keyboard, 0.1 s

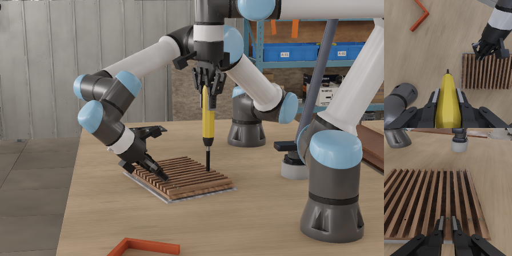R -94 479 1470, 61 70 36, 50 2 -87, 12. L 40 242 1352, -1 100 1, -50 -1 87, 29. Camera 539, 0 23 97, 100 0 0

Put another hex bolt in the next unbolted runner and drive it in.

R> x1 L> a1 x10
